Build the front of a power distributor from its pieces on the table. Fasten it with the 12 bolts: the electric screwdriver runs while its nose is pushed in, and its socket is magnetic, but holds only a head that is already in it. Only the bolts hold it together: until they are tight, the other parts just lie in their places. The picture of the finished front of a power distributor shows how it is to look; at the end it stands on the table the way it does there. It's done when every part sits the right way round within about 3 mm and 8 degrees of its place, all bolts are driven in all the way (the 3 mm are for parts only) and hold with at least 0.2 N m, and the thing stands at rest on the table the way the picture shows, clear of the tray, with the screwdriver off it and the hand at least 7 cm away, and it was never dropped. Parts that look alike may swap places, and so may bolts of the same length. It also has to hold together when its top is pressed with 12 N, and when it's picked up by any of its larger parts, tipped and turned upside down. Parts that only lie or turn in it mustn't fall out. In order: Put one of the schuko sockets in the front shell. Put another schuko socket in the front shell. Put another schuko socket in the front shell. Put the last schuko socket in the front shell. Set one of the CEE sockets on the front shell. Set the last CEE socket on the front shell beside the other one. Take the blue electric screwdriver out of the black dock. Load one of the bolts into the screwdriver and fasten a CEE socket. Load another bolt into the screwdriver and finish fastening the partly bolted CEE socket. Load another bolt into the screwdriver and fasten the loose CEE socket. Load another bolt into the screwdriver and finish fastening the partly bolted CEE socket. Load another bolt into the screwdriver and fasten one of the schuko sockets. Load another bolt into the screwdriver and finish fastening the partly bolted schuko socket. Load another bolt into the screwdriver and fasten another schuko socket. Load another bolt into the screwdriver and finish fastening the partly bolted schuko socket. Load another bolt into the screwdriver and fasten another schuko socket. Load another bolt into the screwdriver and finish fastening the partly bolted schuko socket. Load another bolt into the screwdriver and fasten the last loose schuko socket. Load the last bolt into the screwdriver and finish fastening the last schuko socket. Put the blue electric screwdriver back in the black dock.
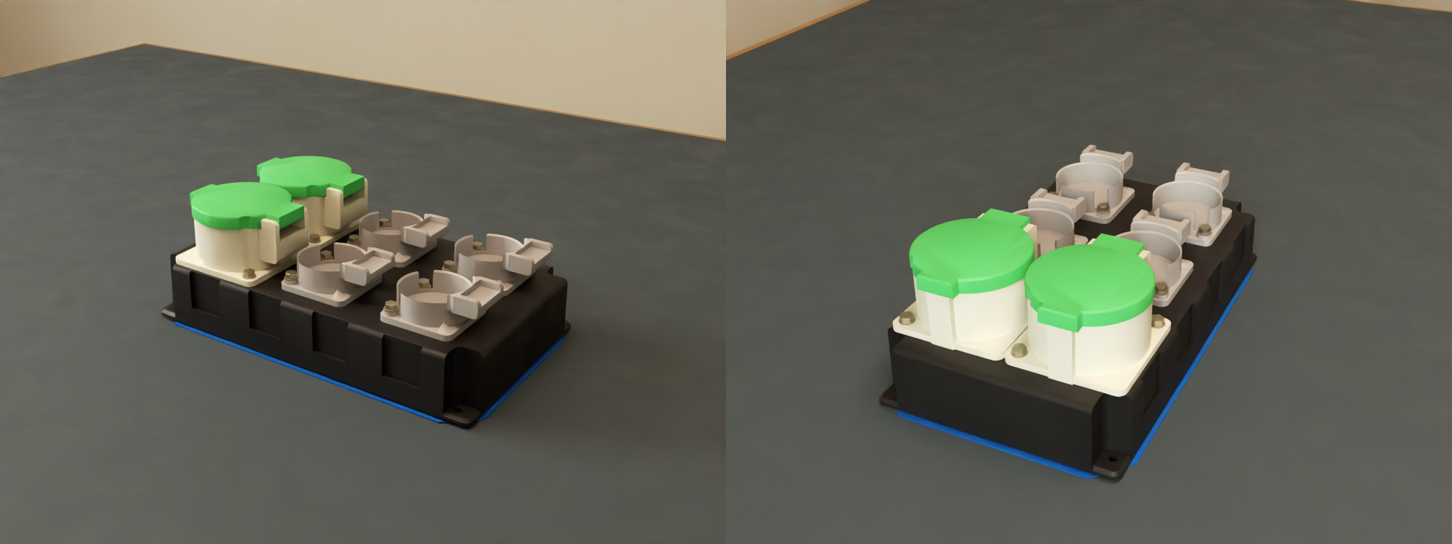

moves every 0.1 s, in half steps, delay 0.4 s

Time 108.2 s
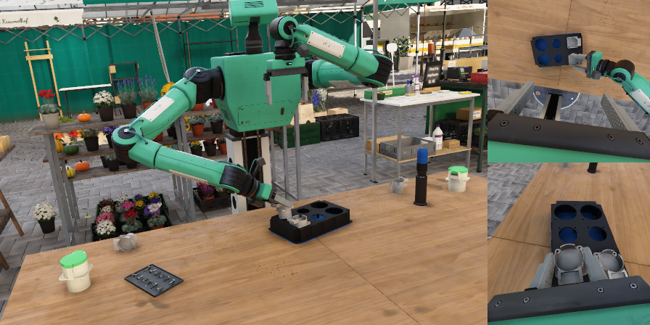C515 R523625571573558536557479420046e397564577 L529540570501600500406501466110e606522605

R503506501511500508500
R503510501
R503510501
R503510501501500502500
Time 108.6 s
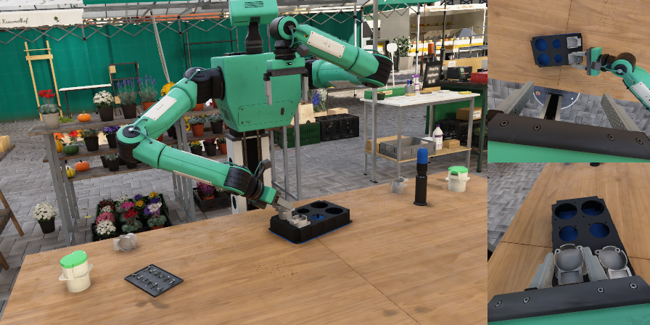C515 R524626570568559544558494419046e402563574 L529540570501600500406501466110e606522605

R501510502
R501510502
R501508502
R501508502
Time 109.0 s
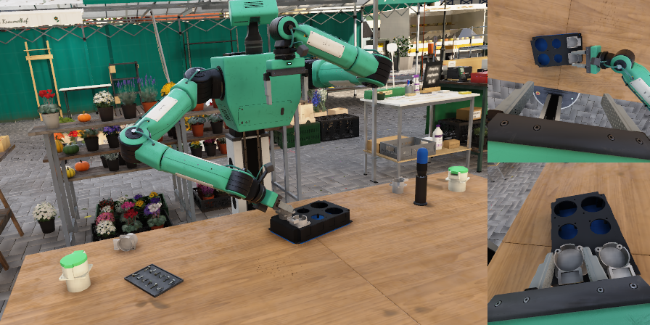C515 R524628570566559546558498419046e404564573 L529539570501600500406501466110e606522605

R501510502
R501510502
R501510502
R501512502
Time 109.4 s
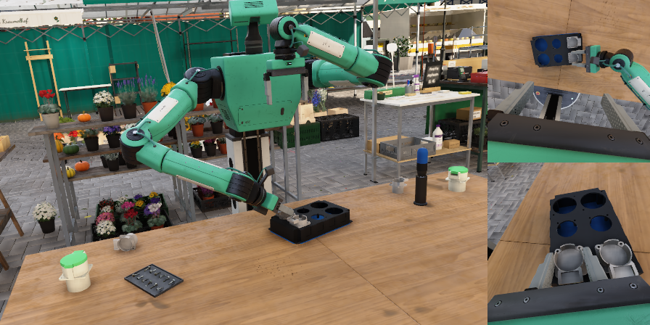C515 R524631570566559546558499419046e405565573 L529540570501600500406501466110e606522605

hold
R501498502
hold
hold
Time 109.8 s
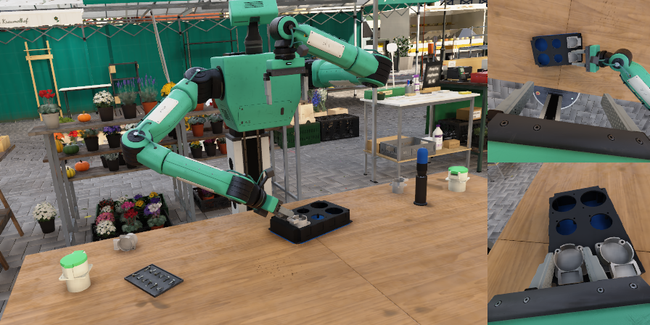C515 R524632570566559546558498419046e406567573 L529539570501600500406501466110e606522605

hold
hold
hold
hold
